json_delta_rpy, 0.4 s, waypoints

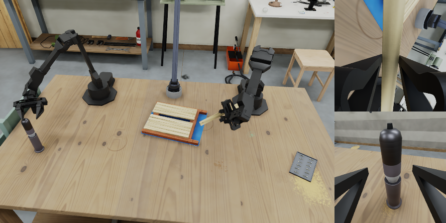R 473 -663 166, 91 33 -26, 35 -94 0, 60. L 307 267 125, -72 -34 -61, -45 -43 78, 21. Camera 1300 84 1005, -74 -7 -66, -10 100 0

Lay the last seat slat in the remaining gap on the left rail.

{"right": {"position": {"x": -0.2, "y": 0.6, "z": -0.1}, "rotation": {"roll": 0.3, "pitch": 0.2, "yaw": 0.3}}, "left": {"position": {"x": 2.3, "y": -85.7, "z": -25.5}, "rotation": {"roll": 10.7, "pitch": -17.8, "yaw": -21.8}, "grip": 0.25}}
